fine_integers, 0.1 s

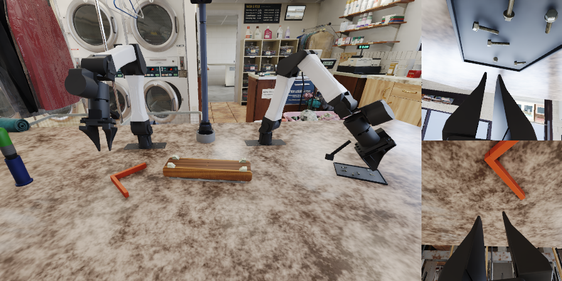R 354 -334 897, 38 -1 -93, -21 97 -9, 28. L 369 588 798, 29 64 -71, -91 42 1, 14. Camera 922 -11 1167, -91 4 -41, 5 100 -1
35414,-33404,89690,-3129,27368,-709,2779,36923,58817,79774,-13151,20532,5432,1407

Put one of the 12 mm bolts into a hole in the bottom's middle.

35430,-33386,89692,-3133,27368,-709,2789,37053,59078,79554,-13202,20363,5451,1424
